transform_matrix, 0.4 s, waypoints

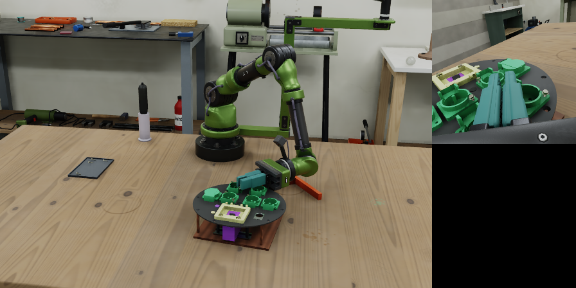R 420 121 851, 64 -77 -3, -76 -64 3, 6. Camera 1726 242 1466, -92 -14 -36, -15 99 1
matrix: 0.044 -0.764 0.643 0.420 0.000 -0.644 -0.765 0.121 0.999 0.034 -0.028 0.851; gripper: 0.006

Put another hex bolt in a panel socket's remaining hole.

matrix: 0.045 -0.764 0.643 0.420 0.001 -0.644 -0.765 0.121 0.999 0.035 -0.028 0.851; gripper: 0.010
